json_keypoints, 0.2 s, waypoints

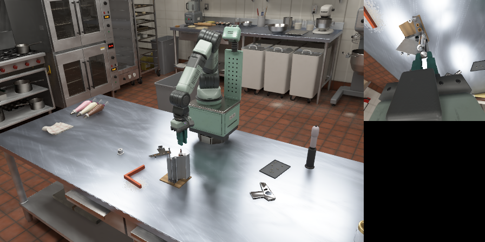R 453 95 210, -1 1 -100, -98 22 1, 16. Camera 1507 891 947, -72 -54 -43, -59 81 -4
{"arm": {"points": [454.1, 94.4, 329.9, 470.8, 91.4, 209.7, 435.5, 99.2, 210.1]}}

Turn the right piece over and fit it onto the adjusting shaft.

{"arm": {"points": [443.8, 76.6, 331.9, 459.5, 72.3, 211.6, 425.9, 85.8, 212.2]}}
